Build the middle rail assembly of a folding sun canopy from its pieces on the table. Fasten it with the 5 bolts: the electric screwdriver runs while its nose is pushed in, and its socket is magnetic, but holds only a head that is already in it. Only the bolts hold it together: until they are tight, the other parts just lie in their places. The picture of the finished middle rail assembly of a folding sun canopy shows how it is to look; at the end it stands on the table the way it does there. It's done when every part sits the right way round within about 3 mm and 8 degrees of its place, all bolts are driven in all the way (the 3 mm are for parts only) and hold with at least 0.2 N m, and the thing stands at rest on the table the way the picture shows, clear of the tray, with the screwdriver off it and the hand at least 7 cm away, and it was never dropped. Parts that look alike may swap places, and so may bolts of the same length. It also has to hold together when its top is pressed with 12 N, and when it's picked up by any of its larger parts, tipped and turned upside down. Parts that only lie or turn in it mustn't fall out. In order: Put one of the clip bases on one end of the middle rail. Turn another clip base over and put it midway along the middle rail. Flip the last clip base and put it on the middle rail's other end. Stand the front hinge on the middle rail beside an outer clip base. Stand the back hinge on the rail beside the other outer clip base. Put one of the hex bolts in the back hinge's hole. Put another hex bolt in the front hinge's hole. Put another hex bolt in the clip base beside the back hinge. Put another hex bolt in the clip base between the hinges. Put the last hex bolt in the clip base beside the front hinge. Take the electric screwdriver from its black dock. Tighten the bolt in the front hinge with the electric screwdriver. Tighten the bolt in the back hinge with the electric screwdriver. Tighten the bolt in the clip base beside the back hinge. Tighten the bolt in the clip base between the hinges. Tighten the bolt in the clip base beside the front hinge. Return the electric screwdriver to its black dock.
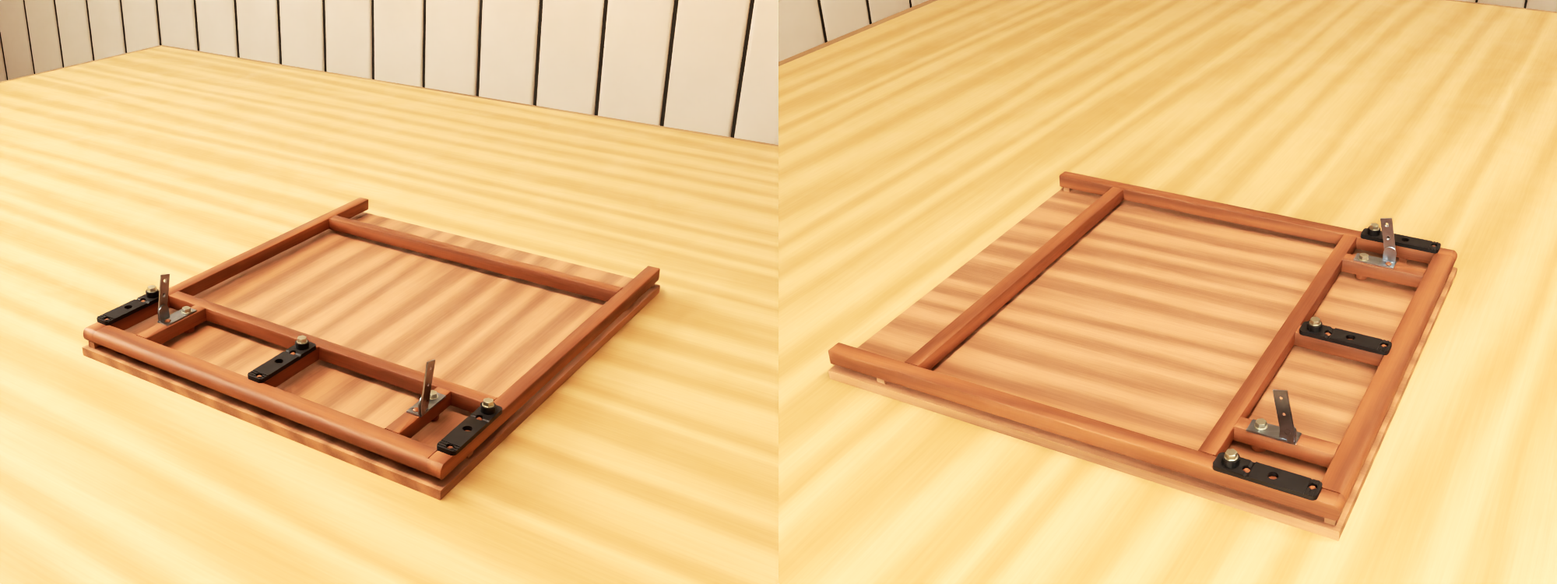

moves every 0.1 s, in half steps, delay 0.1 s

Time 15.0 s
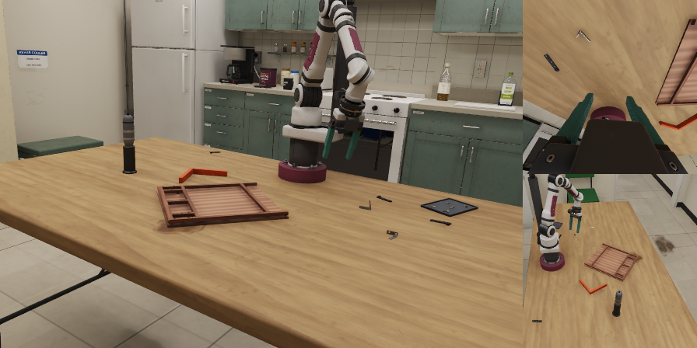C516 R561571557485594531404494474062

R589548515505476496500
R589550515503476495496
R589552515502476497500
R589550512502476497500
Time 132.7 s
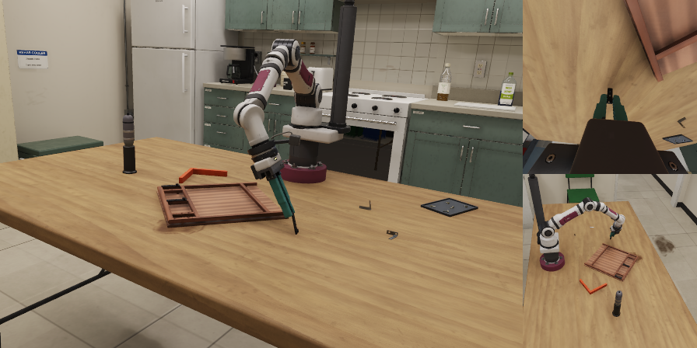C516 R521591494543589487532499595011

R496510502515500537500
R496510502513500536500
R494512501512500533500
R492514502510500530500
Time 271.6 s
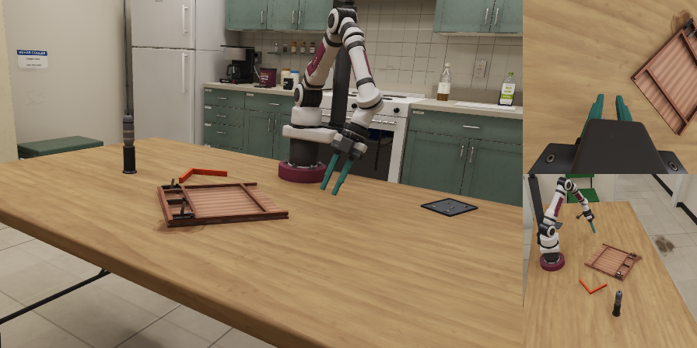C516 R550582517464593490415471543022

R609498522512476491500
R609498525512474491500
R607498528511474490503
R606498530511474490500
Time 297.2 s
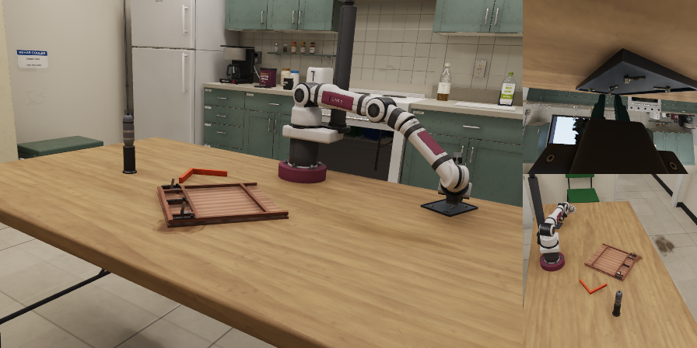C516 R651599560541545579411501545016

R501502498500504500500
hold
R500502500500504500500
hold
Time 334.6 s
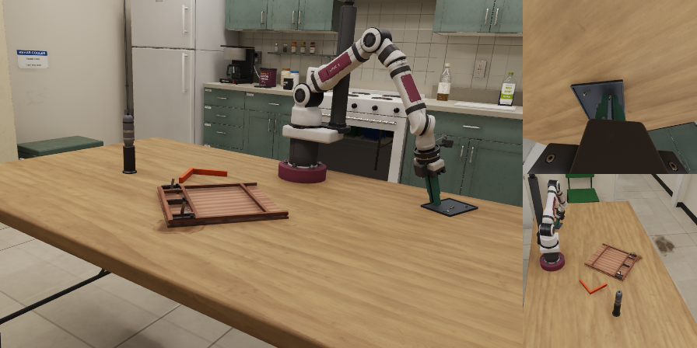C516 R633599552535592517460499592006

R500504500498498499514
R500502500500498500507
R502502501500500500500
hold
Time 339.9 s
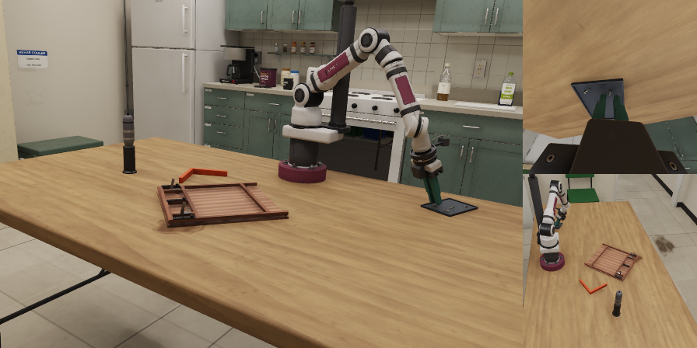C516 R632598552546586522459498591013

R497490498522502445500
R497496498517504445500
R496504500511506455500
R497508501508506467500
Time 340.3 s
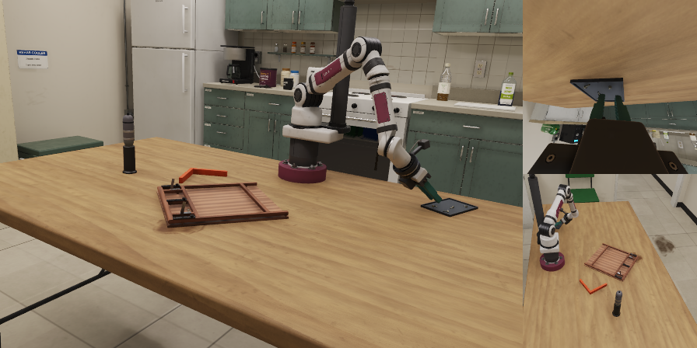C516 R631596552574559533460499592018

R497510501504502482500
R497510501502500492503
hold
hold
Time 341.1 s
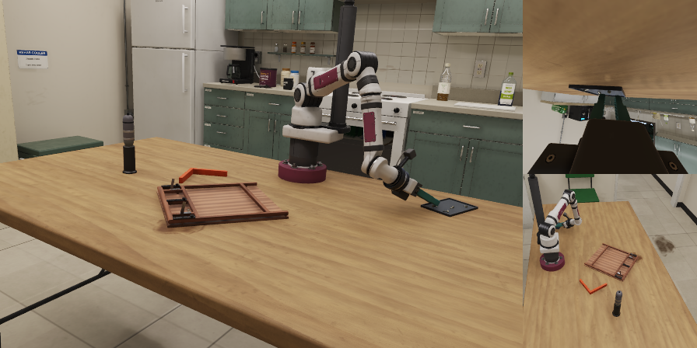C516 R631599552583545533463502593016

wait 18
R500502500
R501504498
R501504498
R501504498
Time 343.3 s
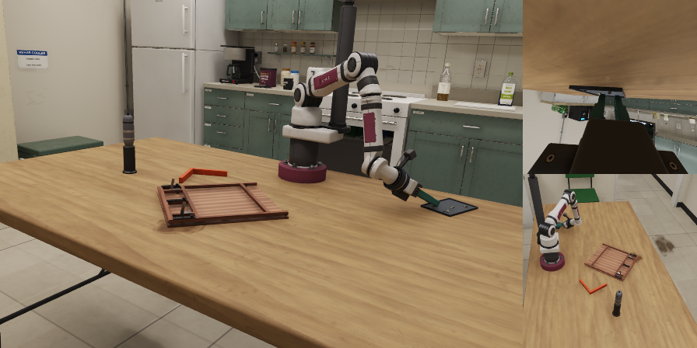C516 R631600552583545533463502593016

R499506497
R498508499
R500506500
R500506500500500500494
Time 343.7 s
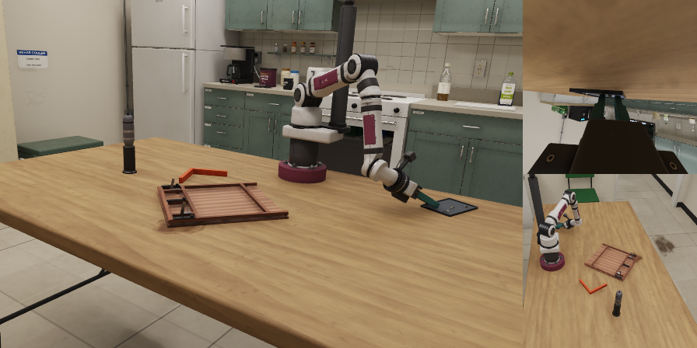C516 R631601551583545533463501593016

hold
hold
hold
R502502501499500502490
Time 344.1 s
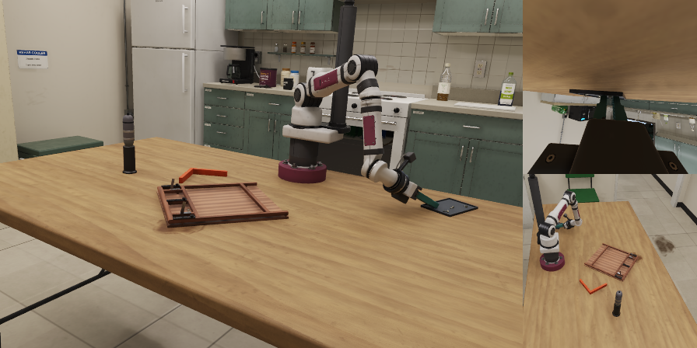C516 R631601551583544533463501593010

hold
hold
hold
R500502500
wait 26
R496494500
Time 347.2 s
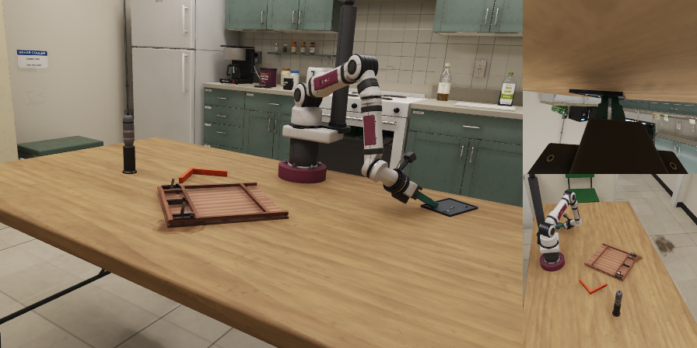C516 R631601551583545533463501593006

R487486499501502503500
R467470496503502507500
R448458494505502510500
R430454492507504516500
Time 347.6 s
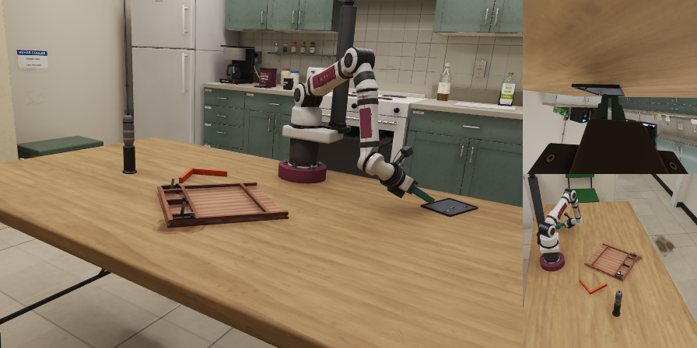C516 R626596551582547532464499593006

R417454494509506520500
R409458496509506520500
R403464497508506521500
R401470498507508523500
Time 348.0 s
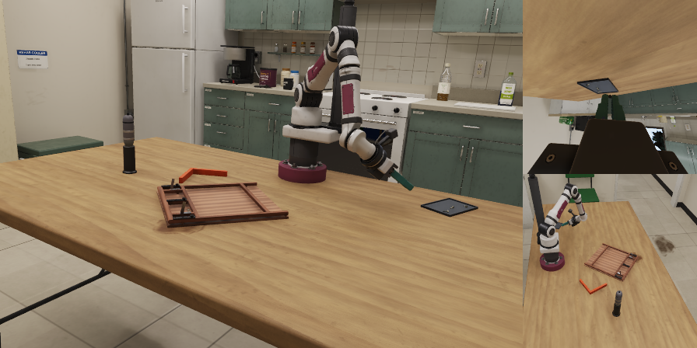C516 R607587550577556530470490595006

R396476497505508522500
R393484498505510522500
R392488497506510525500
R393492498505510526500
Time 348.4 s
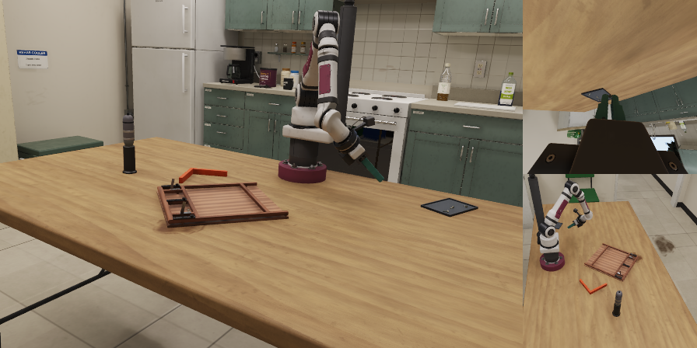C516 R585581549570567526480483597006

R394496496505510526500
R393500498505512526500
R391502501505512526500
R390504500505512526500
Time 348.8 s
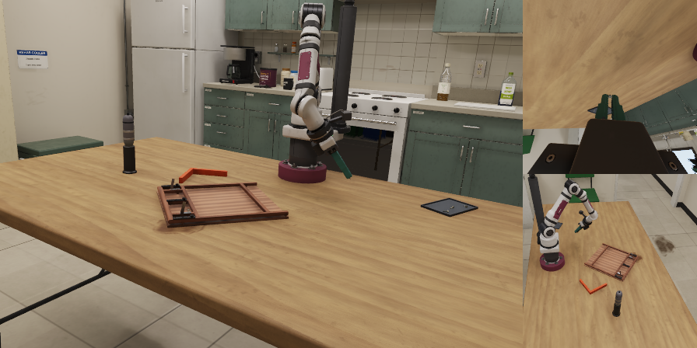C516 R562580549559578522493478597006

R387504497504512528500
R389504498504512528500
R390502500504512528500
R390500503504512528500
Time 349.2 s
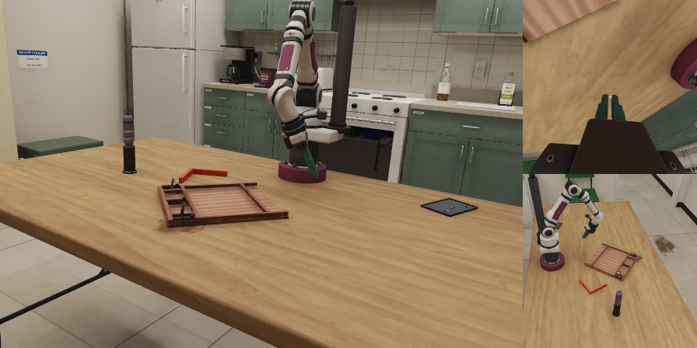C516 R539580549546587519506475597006

R390498503503512530500
R390496503503512530500
R392494504503512530500
R390494503503512530500
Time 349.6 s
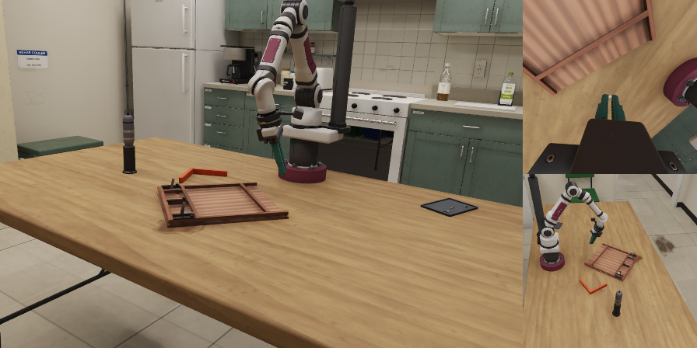C516 R516579550530594517520476595006

R387494504501512529500
R389496505501512529500
R390498503503514530500
R391502501503514530500
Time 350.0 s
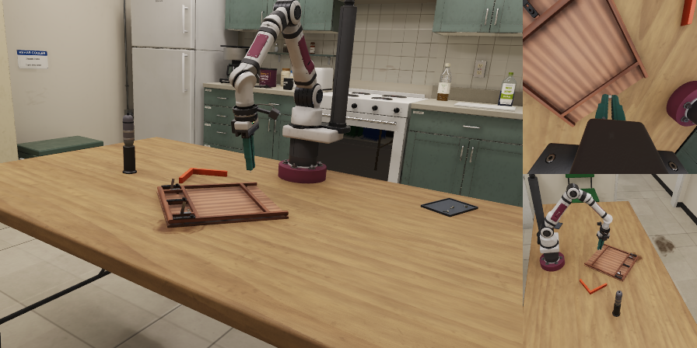C516 R494578551513598516533481592006

R390508503501514529500
R393518502501512529500
R393522502501512529500
R396528502501512529500
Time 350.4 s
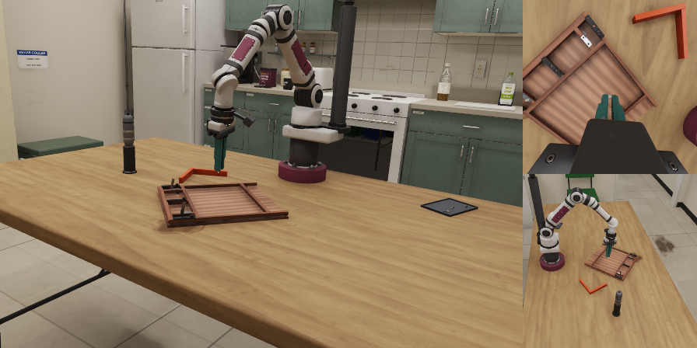C516 R471580552496598517546487588006

R397534503500512526500
R409538503501510522500
R423538502500508519500
R448530501499506513500
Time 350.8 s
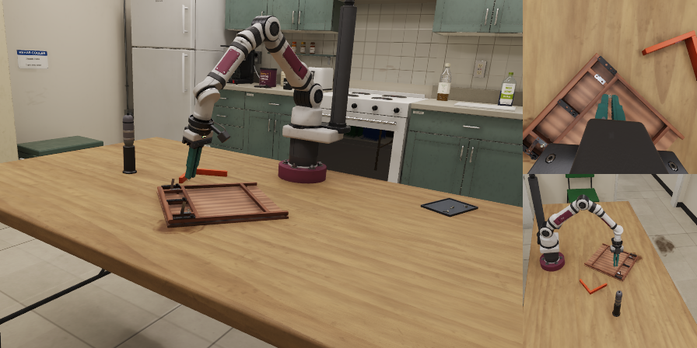C516 R452587552482597519554493584006

R472522499499504509500
R488510500
R496504500
hold
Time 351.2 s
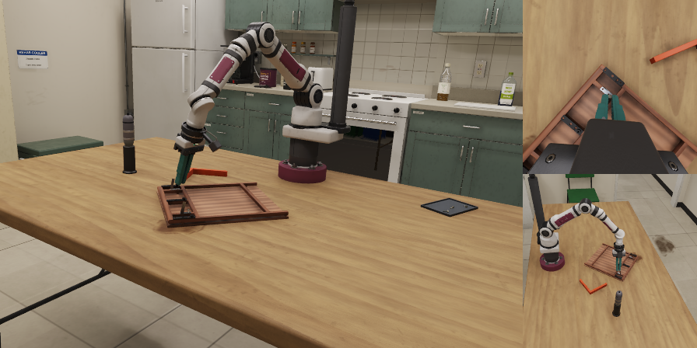C516 R446591552478595519557497582006

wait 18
R498502499
R497506498
R496508500501500498500
hold
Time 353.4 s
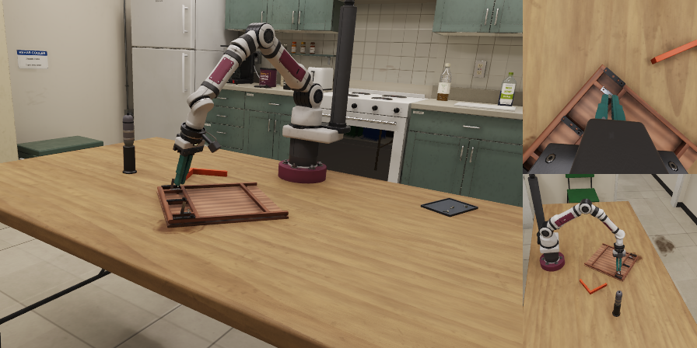C516 R446592552478595519557497582006

R500502500
hold
hold
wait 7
R500500500497500501500
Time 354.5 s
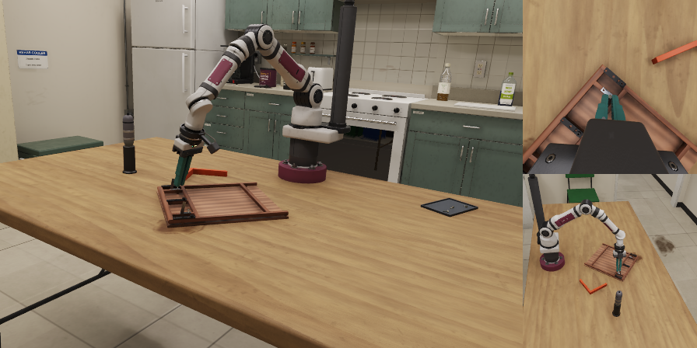C516 R446593552478596520557496582006

hold
R500500500497500501500
R500502500
hold
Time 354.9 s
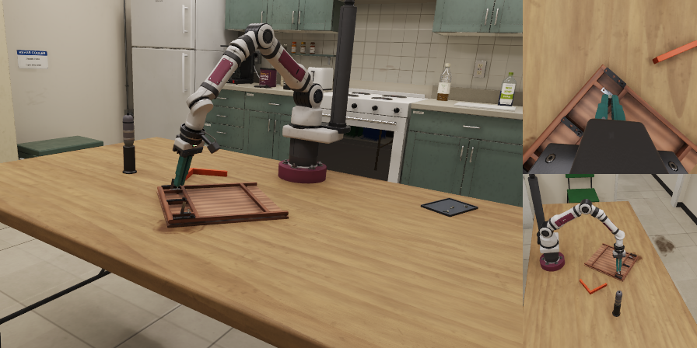C516 R446593552478596518557498582006

R500502500
R500502500
R500504500
R500506500
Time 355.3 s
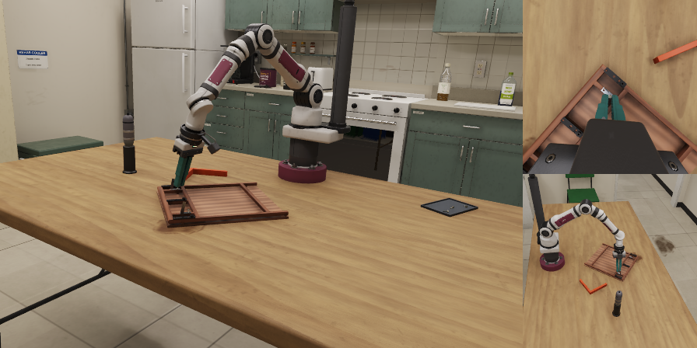C516 R446593552478596518557498582006

R500506500
R500506500
R502506501
R500506500
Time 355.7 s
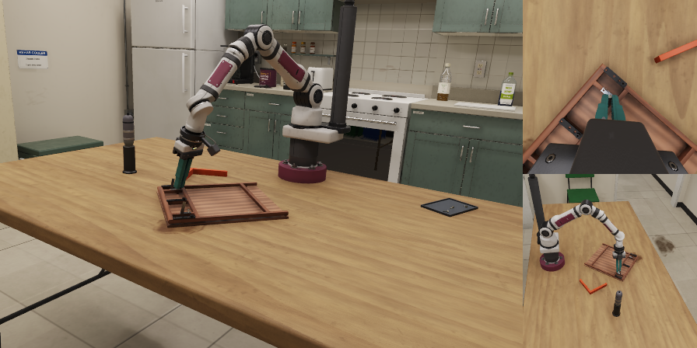C516 R446595552478596518557498582006

R500504500
R500504500
hold
hold
hold
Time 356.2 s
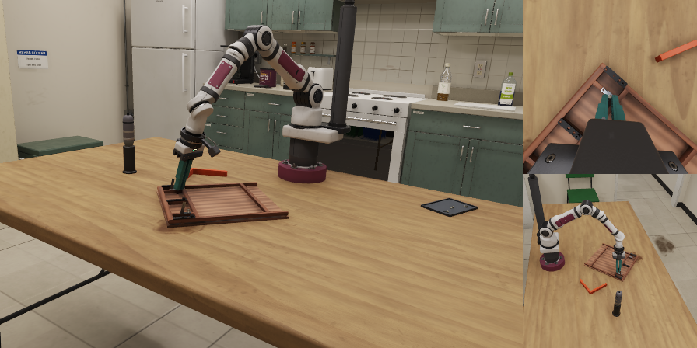C516 R446595552478596518557498582006

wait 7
R500504500
hold
R502504501
hold
R499504502
hold
R498504499
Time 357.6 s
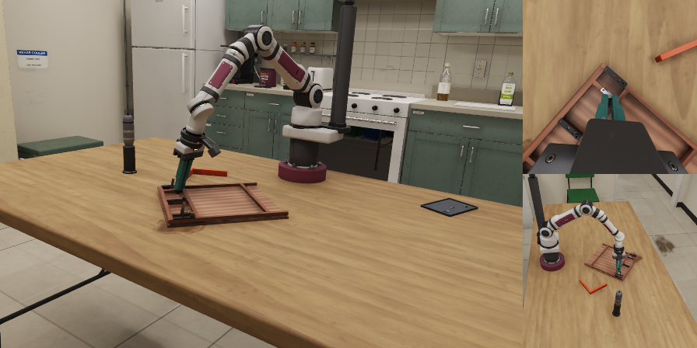C516 R446595552477596518557498582006

hold
R501504498
hold
R502504501
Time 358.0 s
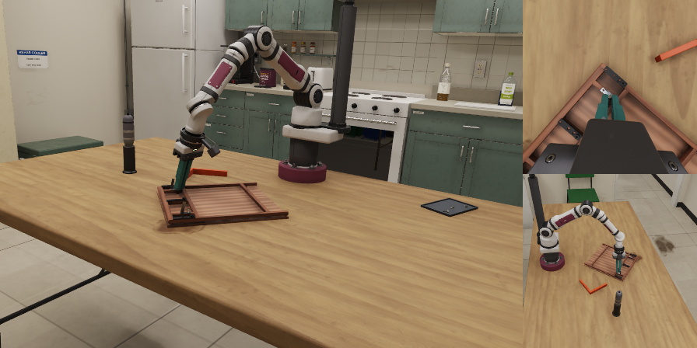C516 R446595552478596518557498582006

hold
R500504500
hold
hold
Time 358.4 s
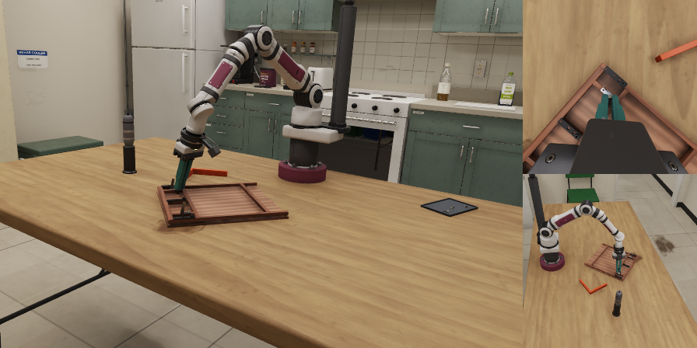C516 R446595552477596518557498582006

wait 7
R500502500
R499500502498500499514
R499500502498500499508
R500500500
hold
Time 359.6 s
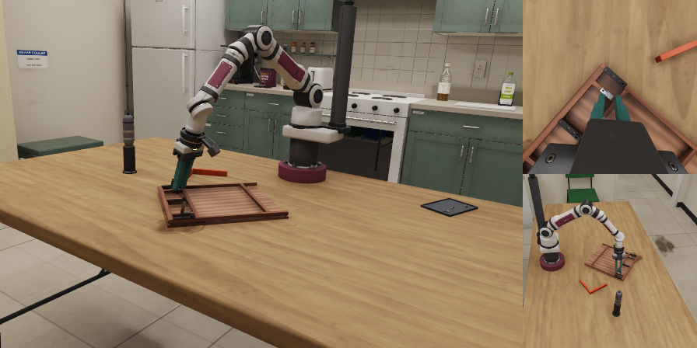C516 R446596552478596517557498582020

hold
R500494500
R501488498
R504476498
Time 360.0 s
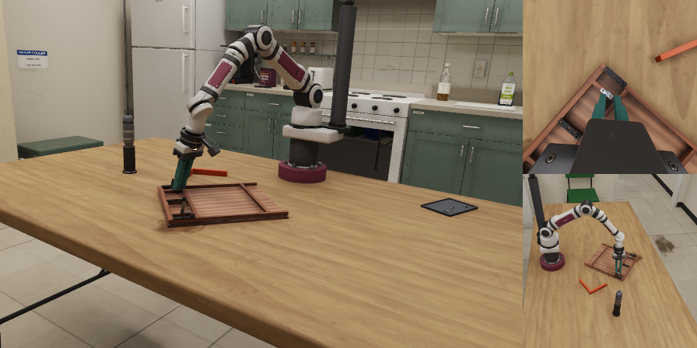C516 R446595552478596517557498582014

R507470497
R504478498
hold
hold
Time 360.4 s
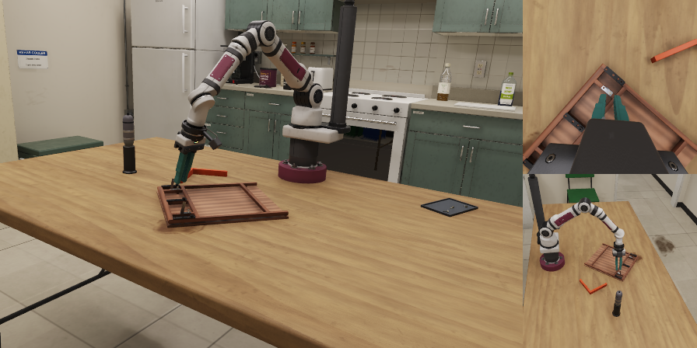C516 R447590552478596517557498582014

hold
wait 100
R504494500
R513488498500498500500
R534480495501494498500
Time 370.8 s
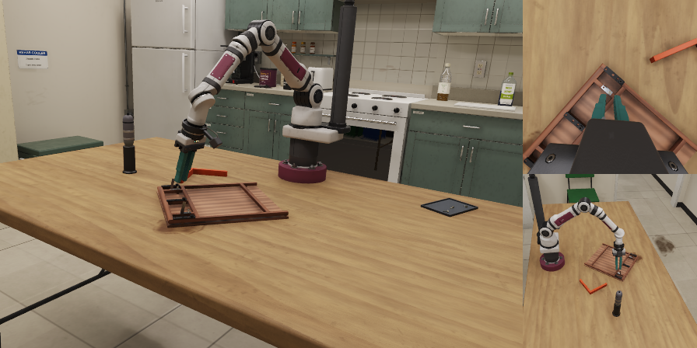C516 R447589552478596517557498582014

R558476493505492496500
R579474494506488494500
R592476495505486491500
R598482497505486491500
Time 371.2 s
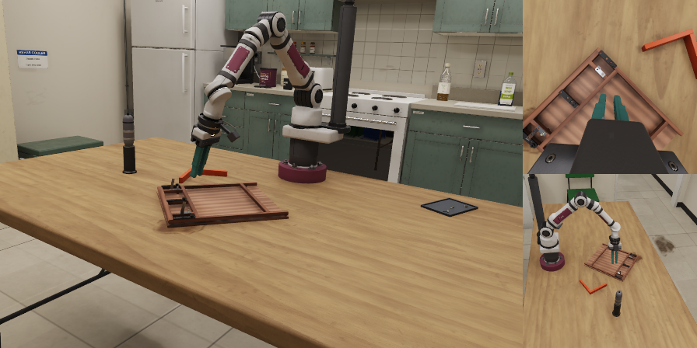C516 R460584550479596518550495587014

R601488496505486491500
R601488496505484491500
R602488494505484491500
R603492493505486491500
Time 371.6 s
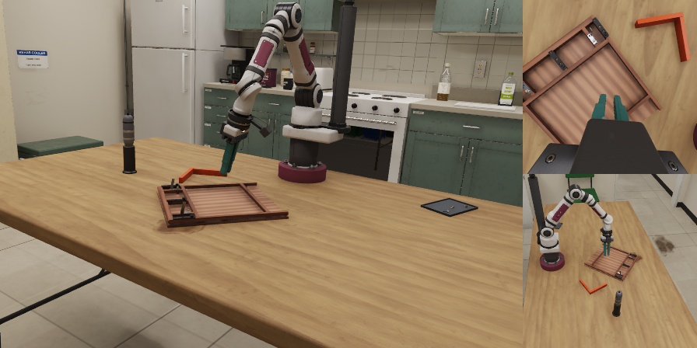C516 R481581549481596519539490591014

R605498494505486491500
R605502497505484491500
R604502495505484491500
R604502495504484493500
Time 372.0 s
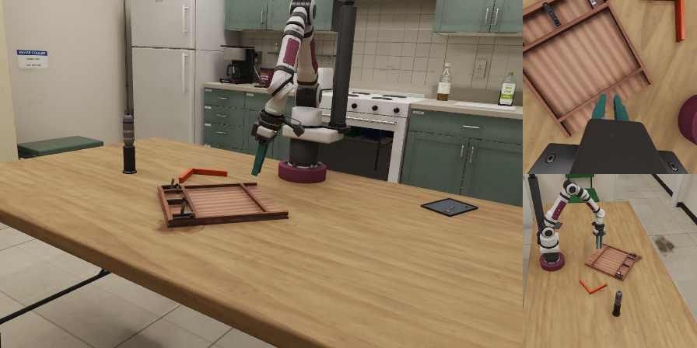C516 R503580548482596520528485595014

R604502495502484492500
R604502495502484492500
R603502497502486492500
R603504500502484492500
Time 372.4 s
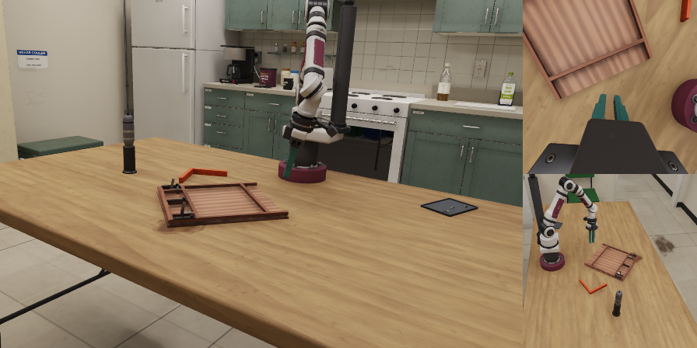C516 R525580547482596520515483597014

R603504500502484489500
R606502499501484491500
R606498499501484491504
R606498499501484491500
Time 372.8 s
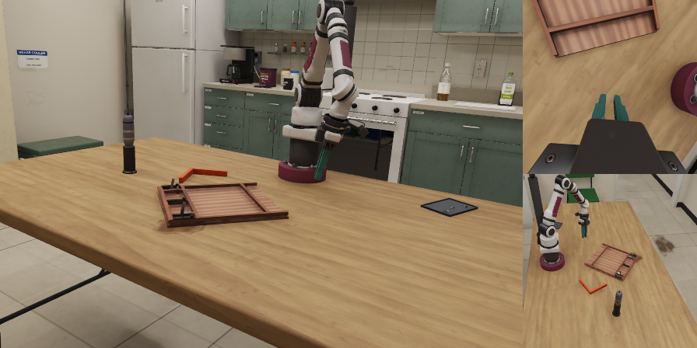C516 R547581546484597519503481598014

R606502499501484491500
R608502500499484490497
R606500504496484491500
R605502505498484492507
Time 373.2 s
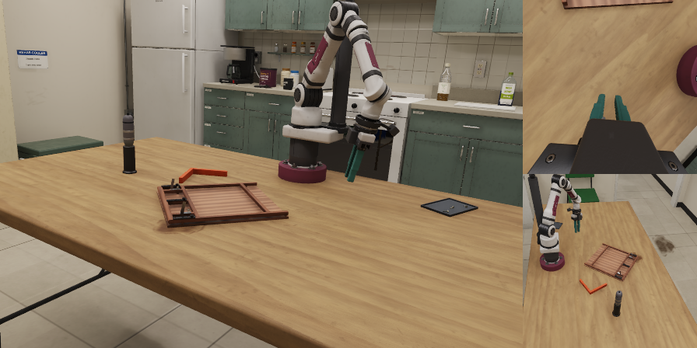C516 R569581546486598516490482598018

R606502506498482492500
R606502506496482491500
R606502506497484489500
R604506507497484489500
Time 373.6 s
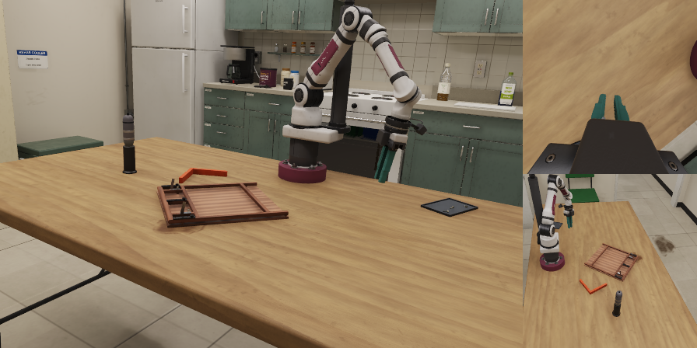C516 R591581547488598512476485596015

R601510508496484491500
R601514508496484491500
R604518507496484491500
R604526507495482490500
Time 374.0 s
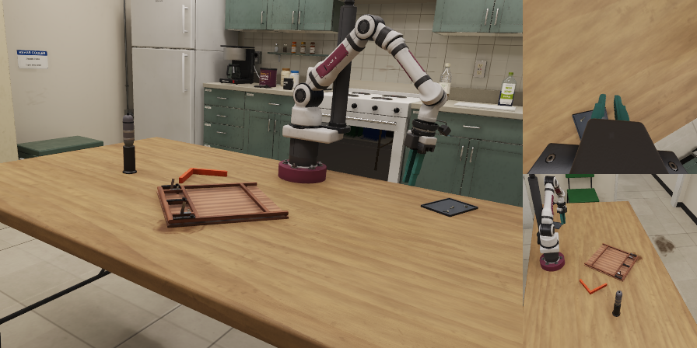C516 R613583549491599509464489593015

R602532506495482490500
R597536506496484488500
R593538505496484488504
R581542505496486491500
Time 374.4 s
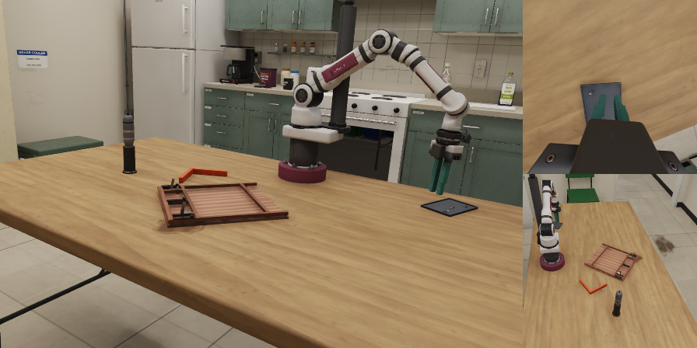C516 R633590550496600505452494588015

R567544506497488493500
R543536503497492493497
R523522500
R510510499
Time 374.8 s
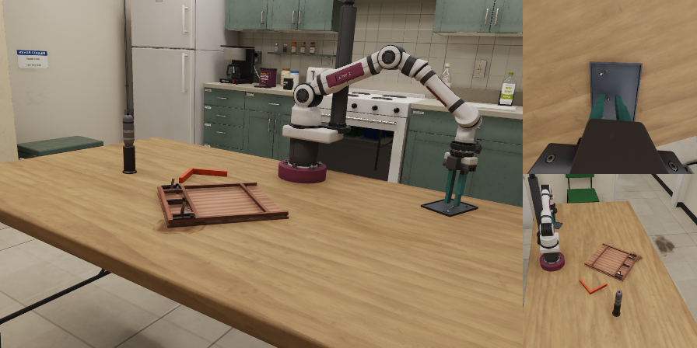C516 R645598551499600503446497584019

hold
R500502500
hold
hold
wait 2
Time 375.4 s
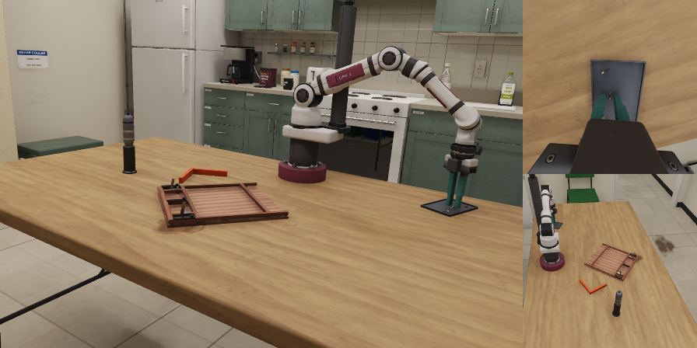C516 R646599551500600502446498584016

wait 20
R500502500500498500500
R500502500500496500500
R500502500
R500504500500498500500
R500506500500498500500
